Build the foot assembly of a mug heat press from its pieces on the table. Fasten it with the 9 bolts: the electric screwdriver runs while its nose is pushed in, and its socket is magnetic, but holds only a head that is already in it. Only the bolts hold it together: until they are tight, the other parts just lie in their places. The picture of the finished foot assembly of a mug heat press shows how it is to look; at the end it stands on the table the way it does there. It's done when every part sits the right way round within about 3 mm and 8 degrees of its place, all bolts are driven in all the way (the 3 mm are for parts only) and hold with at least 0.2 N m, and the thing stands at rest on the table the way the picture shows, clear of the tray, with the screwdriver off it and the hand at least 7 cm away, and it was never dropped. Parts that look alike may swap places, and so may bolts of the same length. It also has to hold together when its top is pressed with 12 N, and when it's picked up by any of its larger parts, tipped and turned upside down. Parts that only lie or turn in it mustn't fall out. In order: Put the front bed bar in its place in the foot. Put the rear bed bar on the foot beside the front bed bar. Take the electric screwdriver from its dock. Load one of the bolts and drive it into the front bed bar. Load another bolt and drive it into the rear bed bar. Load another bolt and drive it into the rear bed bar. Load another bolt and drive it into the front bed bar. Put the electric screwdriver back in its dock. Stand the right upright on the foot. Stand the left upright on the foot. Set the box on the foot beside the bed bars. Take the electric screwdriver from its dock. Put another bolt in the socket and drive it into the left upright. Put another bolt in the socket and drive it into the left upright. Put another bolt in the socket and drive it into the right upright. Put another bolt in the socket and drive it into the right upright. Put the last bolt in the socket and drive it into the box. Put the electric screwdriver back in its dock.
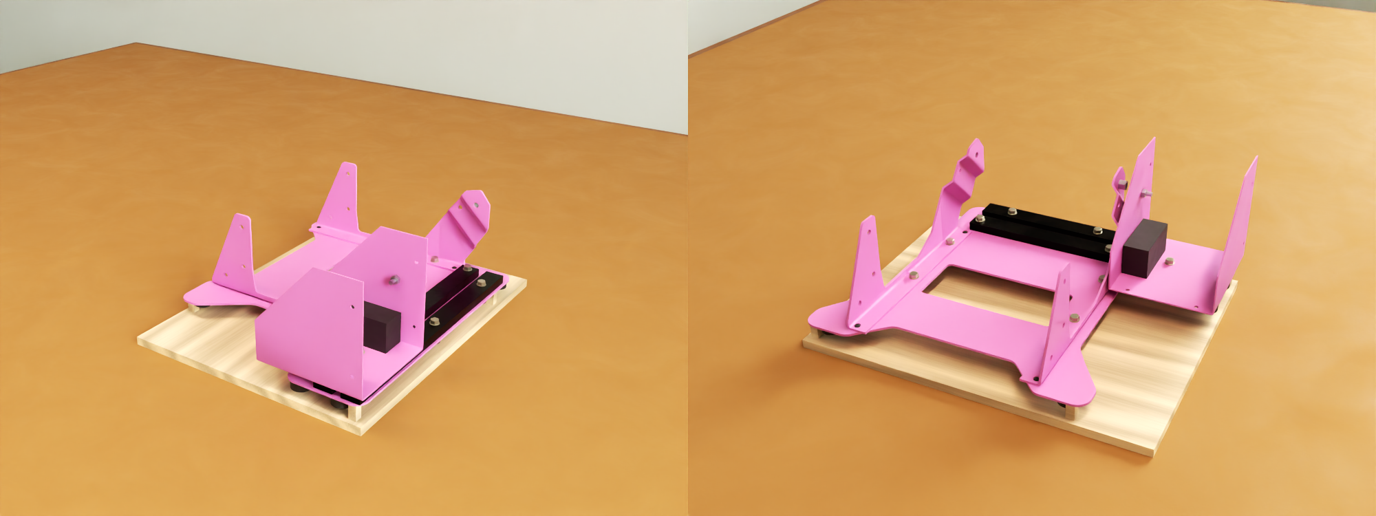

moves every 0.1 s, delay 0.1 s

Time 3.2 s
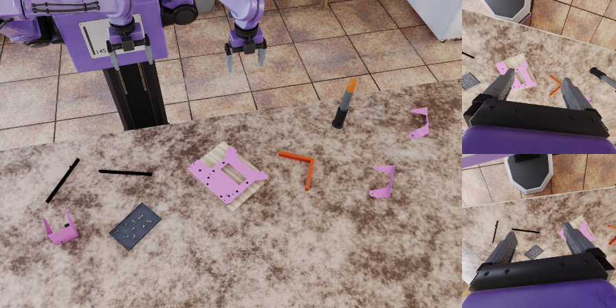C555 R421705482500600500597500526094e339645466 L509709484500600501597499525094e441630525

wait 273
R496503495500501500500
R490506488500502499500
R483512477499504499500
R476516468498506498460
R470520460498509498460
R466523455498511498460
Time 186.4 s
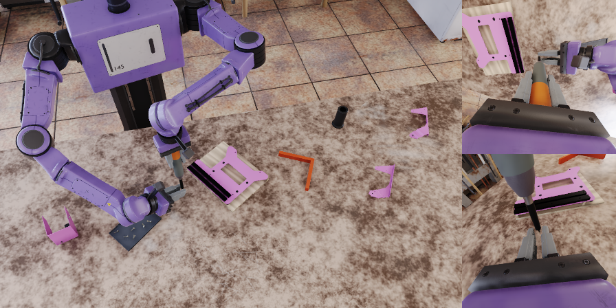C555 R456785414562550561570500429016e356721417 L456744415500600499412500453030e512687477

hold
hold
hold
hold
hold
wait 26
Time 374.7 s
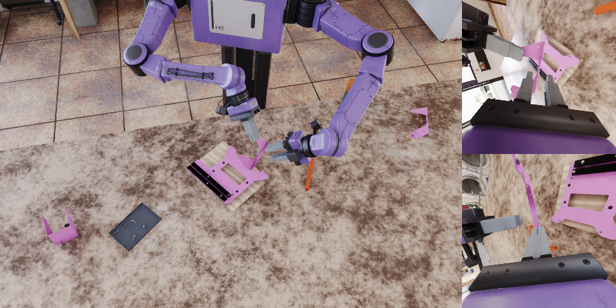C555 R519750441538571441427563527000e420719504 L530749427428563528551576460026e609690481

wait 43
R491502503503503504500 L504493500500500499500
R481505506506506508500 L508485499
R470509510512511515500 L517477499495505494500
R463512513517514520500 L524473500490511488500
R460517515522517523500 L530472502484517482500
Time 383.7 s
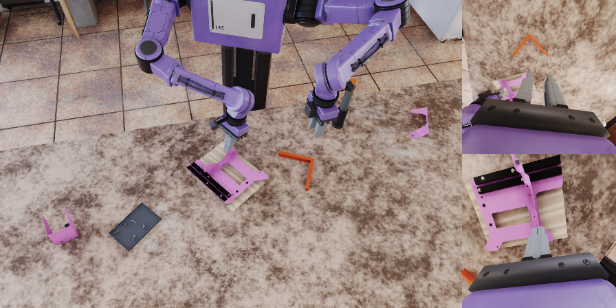C555 R495776450483597483431500572000e431710498 L562724430501600499531499405026e615666494

R500508500
R500508501
R500508500
hold
R500507500
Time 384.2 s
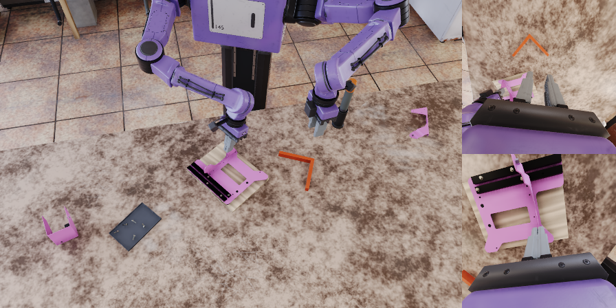C555 R495777450483597483431500572000e432711498 L562723430501600498531498405026e615666494

R500506500
hold
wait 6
Re500498500
hold
hold
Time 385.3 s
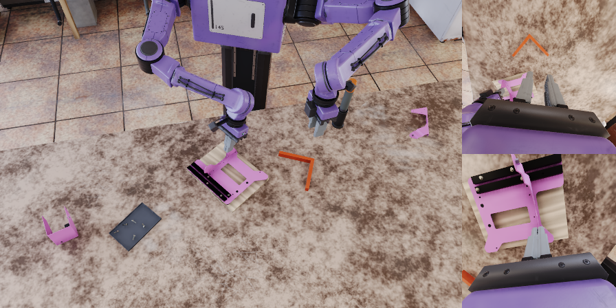C555 R495777450483597483431500572000e432710498 L562723430501600498531498405026e615666494

hold
hold
hold
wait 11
R500506500500500500518
hold
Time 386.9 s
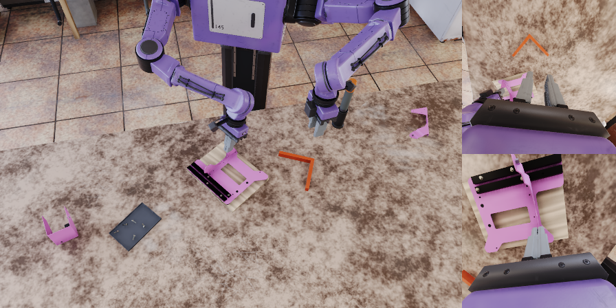C555 R495777450483597483431500572015e432710498 L562723430501600499531498405026e615666494

hold
hold
R500497502
R502491502
R503483503
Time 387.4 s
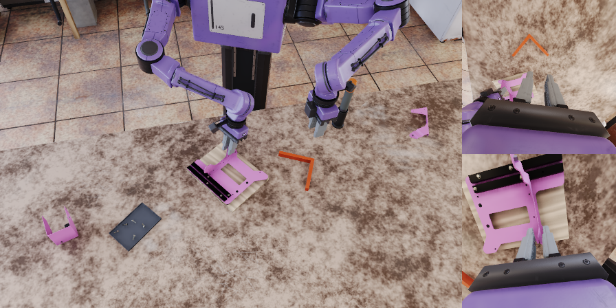C555 R495778451483597483431500572018e432710498 L562723430501600499531498405026e615665494

R504475503
R504469504
R503467504
R503467504500500500526
R502471502
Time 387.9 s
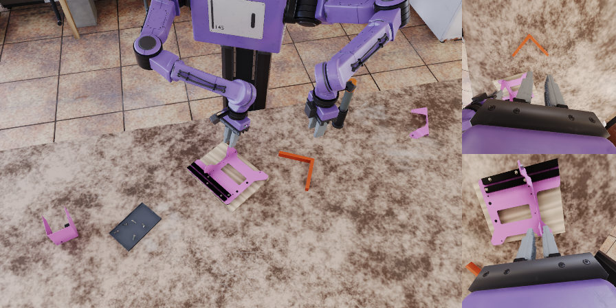C555 R497766452483597483431500572020e431704497 L562723430501600499531499405026e615665494

R502476501
R501484501
R501492501
hold
hold
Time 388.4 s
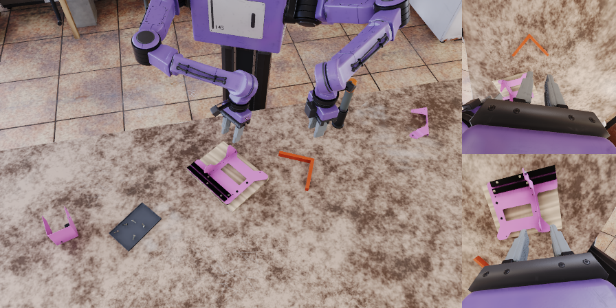C555 R497760452483597483431500572044e431700497 L562723430501600499531499405026e615666494

hold
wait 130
L501500500 B500500503
R505500500500499500500 L506500502500499500500 B500500515
R514500499500497500500 L516500507500496500500 B500500532
R527500499500494500500 L531500513500493501500 B500500550
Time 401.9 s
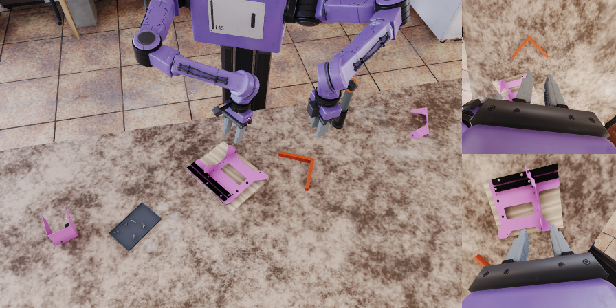C555 R503760452484597482427501569044e435700494 L568723432501600499536498407026e619666499

R537499500500492500500 L541500519500491501500 B500500563
R538499502500491500500 L542500522500492501500 B500500570
R531499504500493500500 L532500521500493500500 B500500571
R517500504 L518500515 B500500566
R503500502 L503499505501499499500 B500500556
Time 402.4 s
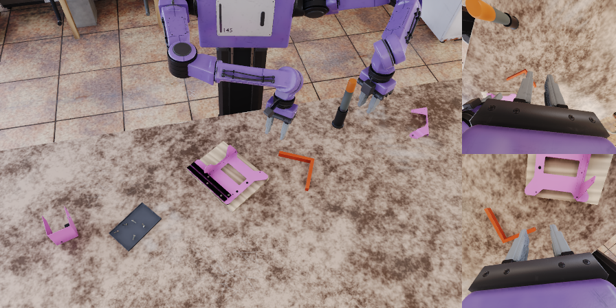C555 R543760456490597478409500541044e465700480 L611724459500600498565499424026e640673538

R490500498500502499500 L491499493501502499500 B500500542
R479500493500505500500 L480499481501505499500 B500500524
R469500489500507500500 L470500472500507499500
R465500488500508500500 L466500468500508500500
R468500490500507500500 L468500472500508500500
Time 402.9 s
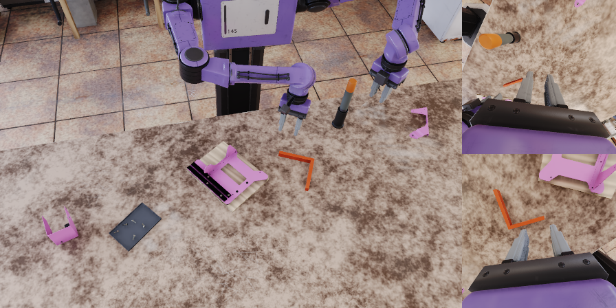C555 R545760457491597478408500539044e467700475 L613724461501600499566499425026e638668541

R478500494500506500500 L478500481
R489500497 L488500490
hold
R499500500
hold
